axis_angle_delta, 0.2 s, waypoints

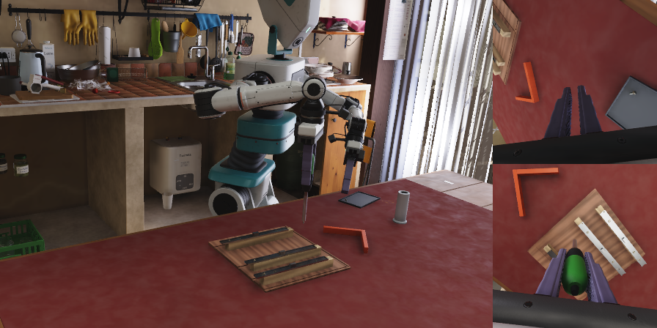R 311 -529 232, 1 1 -100, 0 -100 -1, 30. L 376 -108 73, 0 -62 -78, -13 78 -62, 12. Base. Camera 569 -1942 702, -28 91 -29, 95 31 5

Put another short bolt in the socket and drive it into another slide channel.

right position: -1.2 -2.9 -0.2; rotation: -0.06 0.07 -1.00 5.5; gripper: 2.0
left position: 0.0 0.8 -0.2; rotation: 0.52 -0.48 -0.71 9.2
base: 0.0 0.0 0.0
